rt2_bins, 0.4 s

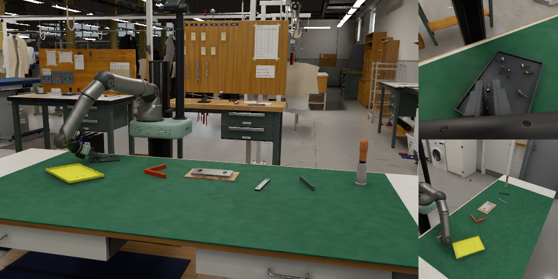R 402 -152 26, -80 37 -47, 42 91 0, 12. Base. Camera 2296 905 532, -95 -23 -20, -24 97 1

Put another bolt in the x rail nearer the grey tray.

0 124 129 121 128 128 127 230 128 128 128
